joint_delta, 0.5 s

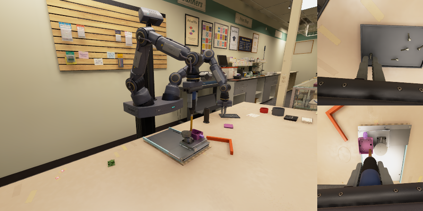R joints -20 39 -10 83 -15 63 14, 524 -127 986, -1 0 -100, 10 -100 0, 32. L joints 41 41 7 101 -38 32 -58, 403 427 784, 2 -3 -100, 79 61 -1, 9. Torso joints 530. Base. Camera 990 -696 1163, -78 58 -24, 61 79 -4

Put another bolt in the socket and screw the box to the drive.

R505517499511498470504490 L500510496496496492502501 B500500500
